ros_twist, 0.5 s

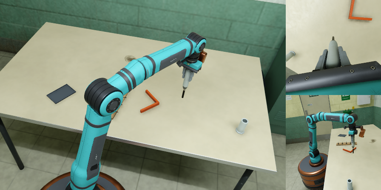R 763 -126 241, 0 0 -100, 4 100 0, 30. Base. Camera -300 -555 1199, 59 39 -71, 60 -80 5

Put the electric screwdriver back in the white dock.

twist: {linear: {x: 0.039, y: -0.222, z: 0.015}, angular: {x: -0.01, y: 0.00, z: -0.12}}
gripper: {position: 0.001}
cmd_vel: {linear: {x: 0.000, y: 0.000}, angular: {z: 0.000}}
